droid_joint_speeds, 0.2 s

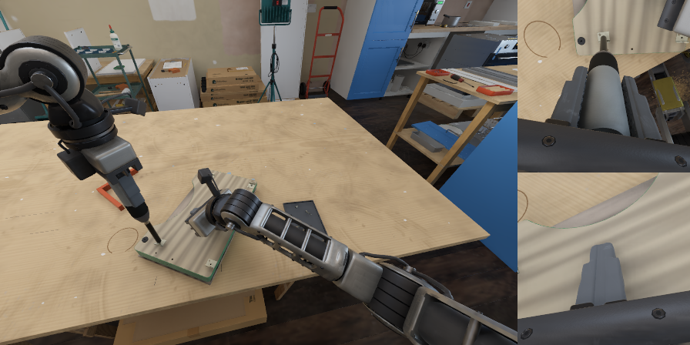R joints 38 0 -65 89 -154 55 11, 432 193 55, 39 67 -64, 87 -50 0, 0. L joints 108 67 -98 124 -79 93 27, 351 258 213, 0 0 -100, -50 -86 0, 32. Torso joints 367. Base. Head 4 42. Camera 123 6 487, 74 5 -67, 7 -100 0

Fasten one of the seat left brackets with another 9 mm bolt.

[0.00, 0.00, 0.00, 0.00, 0.00, 0.00, 0.00, 1.00, 0.00, 0.04, 0.00, 0.05, -0.01, 0.00, 0.02, 1.00, 0.000, 0.000, 0.000, 0.00, 0.00, 0.00]
